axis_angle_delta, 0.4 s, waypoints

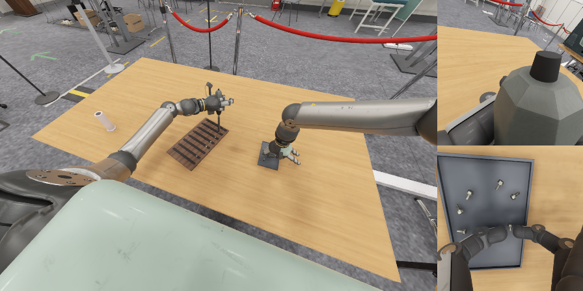R 566 -107 5, 14 -9 -99, 15 -98 11, 6, tips 0 -13 129, 23 101 131, 0 11 130, -23 103 129. L 724 180 154, 71 -68 -16, -61 -72 33, 0, tips 0 -4 137, 23 33 50, 0 16 76, -23 33 49. Base. Head 20 55. Camera 123 26 636, 54 20 -82, 35 -94 0

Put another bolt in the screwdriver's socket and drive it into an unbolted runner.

right position: 0.0 0.0 0.0; gripper: 0.7; thumb: 0.0 -0.1 0.1; index: 0.0 0.2 -0.2; middle: 0.0 -0.1 0.0; ring: 0.0 0.0 0.0
left position: 0.0 -0.1 -0.5; rotation: 0.60 0.80 -0.05 0.4; thumb: 0.0 -1.4 -0.7; index: -0.3 -4.5 -2.9; middle: 0.3 -2.6 -5.6; ring: 0.3 -4.7 -3.0
base: 0.0 0.0 0.0
